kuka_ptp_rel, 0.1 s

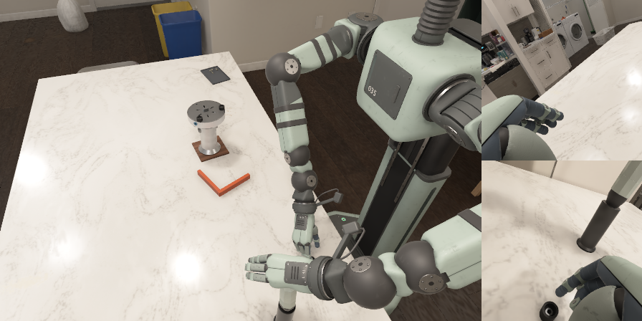R joints 90 -14 40 88 0 18 -30, 363 195 796, -29 30 -91, 72 70 0, 24, tips 12 14 105, 12 65 106, 5 36 62, -8 34 55. L joints 141 57 9 94 -5 -30 -51, 539 314 1027, -1 -45 -89, -92 36 -17, 81, tips 13 9 104, 18 -86 105, 4 -88 105, -10 -88 102. Torso joints 766. Base. Camera 691 588 1613, -21 -68 -70, -95 30 -1

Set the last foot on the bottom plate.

R: PTP_REL {A1 -0.40, A2 -0.24, A3 -0.07, A4 -0.99, A5 0.00, A6 -0.55, A7 -0.07}
R: GRIP(23.1)
R: SET_thumb({thumb_x -0.1, thumb_y 1.6, thumb_z 0.0})
R: SET_index({index_x 0.2, index_y -0.9, index_z 0.0})
